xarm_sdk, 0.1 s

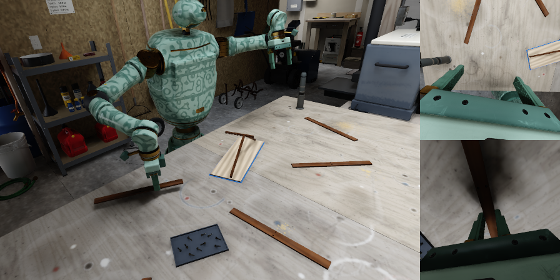R 468 -501 41, 0 0 -100, -88 47 0, 23. L 460 299 312, 23 -4 -97, -17 -98 0, 110. Base. Camera 1131 -825 601, -65 59 -48, 69 72 -6
right.set_servo_cartesian([467.7, -500.9, 40.9, -179.8, 0.0, -117.9])
right.set_gripper_position(178)
left.set_servo_cartesian([459.7, 298.8, 311.7, 179.9, -13.6, -10.0])
left.set_gripper_position(850)
base.move(0.0, 0.0, 0.0)

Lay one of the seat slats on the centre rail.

right.set_servo_cartesian([471.0, -482.7, 69.4, -180.7, 1.1, -116.4])
right.set_gripper_position(101)
left.set_servo_cartesian([459.7, 298.8, 311.6, 179.9, -13.7, -9.9])
